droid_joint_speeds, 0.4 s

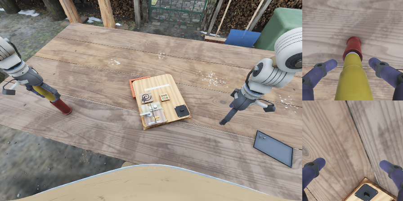R joints 109 47 -125 117 -65 1 17, 337 -323 117, -1 0 -100, -77 64 0, 90, tips 0 -53 146, 0 53 147. L joints 110 51 -127 83 -69 17 20, 411 445 140, -2 -3 -100, 18 98 -4, 52, tips 0 35 146, 0 -34 146. Torso joints 504. Base. Head 0 57. Camera 91 0 599, 54 0 -84, 0 -100 0

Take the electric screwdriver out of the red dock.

[0.00, 0.00, 0.00, 0.00, 0.00, 0.00, 0.00, 0.29, 0.000, 0.000, 0.000, 0.000, 0.000, 0.000, -0.01, -0.03, -0.01, -0.09, -0.01, 0.09, -0.08, 0.59, 0.000, 0.000, 0.000, 0.000, 0.000, 0.000, 0.000, 0.000, 0.000, 0.000, 0.00, 0.00]
